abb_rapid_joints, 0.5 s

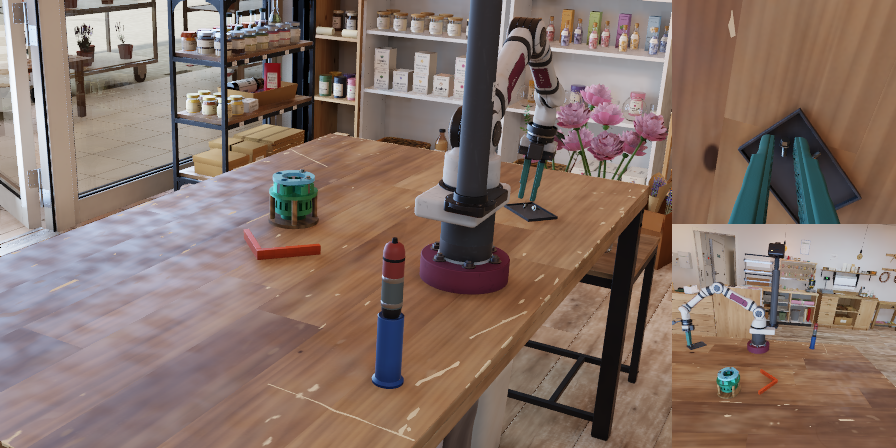R joints 88 56 75 -8 59 152, 43 -491 33, 11 3 -99, -98 -15 -11, 17. Camera -580 1514 665, 47 -82 -33, -86 -51 3
MoveAbsJ [88.2,55.8,74.9,-8.2,59.3,151.9], vmax, fine, tool0;
g_MoveTo 16.7;

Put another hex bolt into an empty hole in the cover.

MoveAbsJ [88.0,57.7,74.5,-7.4,57.4,152.4], vmax, fine, tool0;
